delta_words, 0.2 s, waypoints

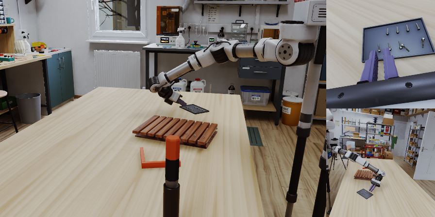R 115 460 1605, 68 57 47, 57 -1 -82, 12. Base. Camera 494, 0 29 96, 100 -1 0

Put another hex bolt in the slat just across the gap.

R down 1 away 2 cw 1 B500500500
